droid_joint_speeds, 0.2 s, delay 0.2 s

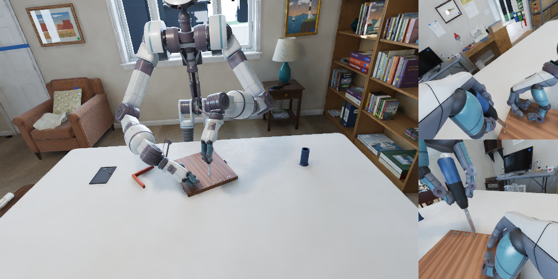R joints 40 25 -48 78 81 -46 1, 650 38 33, -34 58 -74, 87 50 0, 0, tips 24 43 133, 27 73 136, 9 54 93. L joints 33 29 -32 112 23 -78 31, 659 116 175, 3 -6 -100, -98 17 -5, 21, tips 21 -36 153, 33 -79 154, 9 -76 154. Torso joints 562. Base. Camera 1546 199 760, -87 -7 -49, -4 100 -9

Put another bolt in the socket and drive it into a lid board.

[0.02, -0.02, -0.01, -0.03, -0.01, -0.01, -0.02, 1.00, 0.000, 0.000, 0.000, 0.000, 0.000, 0.000, 0.000, 0.000, 0.000, 0.00, 0.00, 0.00, -0.03, 0.00, 0.03, -0.01, 0.95, 0.000, 0.000, 0.000, 0.000, 0.000, 0.000, 0.000, 0.000, 0.000, 0.000, 0.000, 0.000, 0.00]
